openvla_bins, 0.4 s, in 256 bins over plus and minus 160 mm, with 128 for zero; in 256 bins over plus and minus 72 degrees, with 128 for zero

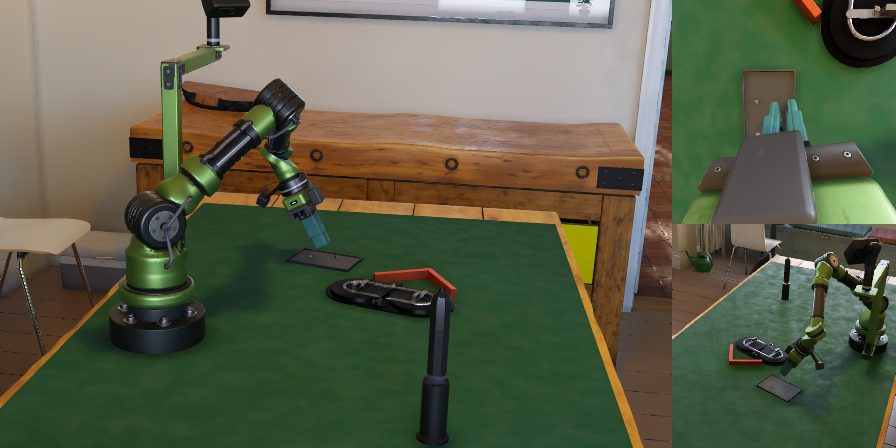R -33 36 2081, 44 88 18, -22 29 -93, 12. Camera 1449, 3 -96 -29

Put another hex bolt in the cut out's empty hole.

115 136 160 125 127 119 33
